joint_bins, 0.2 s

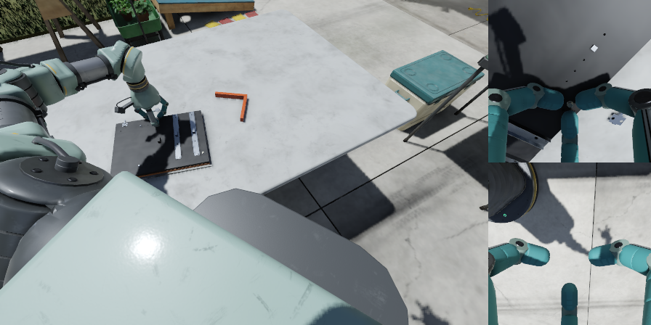R joints 133 66 -126 122 -106 102 -98, 384 -344 1029, 0 0 -100, 43 -90 0, 43, tips 0 -30 133, 26 15 133, -25 14 133. L joints 38 76 -54 80 -124 89 84, 391 585 783, -1 -1 -100, -32 95 0, 15, tips 0 15 133, 14 -8 133, -13 -8 133. Torso joints 354. Base. Head 30 59. Camera 84 35 1373, 45 26 -85, 50 -87 0

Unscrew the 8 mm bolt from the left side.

128 128 128 128 128 128 128 78 128 128 128 128 128 128 128 128 128 134 128 120 129 129 127 53 27 128 128 128 128 128 128 128 128 128 128 128 128 128 128 128
